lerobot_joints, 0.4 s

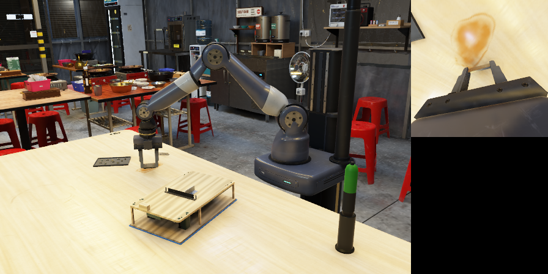R joints 42 56 66 0 59 79, 475 -373 792, 1 -1 -100, -86 52 -1, 48. Torso joints 430. Base. Camera 1183 888 1332, -60 -75 -29, -78 63 -3
{"j1.pos": 41.8, "j2.pos": 55.6, "j3.pos": 65.5, "j4.pos": 0.0, "j5.pos": 58.7, "j6.pos": 79.4, "grip.pos": 44, "t1.pos": 430.0, "forward.pos": 0.0, "left.pos": 0.0, "turn_left.pos": 0.0}

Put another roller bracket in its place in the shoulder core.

{"j1.pos": 37.1, "j2.pos": 48.5, "j3.pos": 74.0, "j4.pos": 0.0, "j5.pos": 57.4, "j6.pos": 72.8, "grip.pos": 35, "t1.pos": 430.0, "forward.pos": 0.0, "left.pos": 0.0, "turn_left.pos": 0.0}
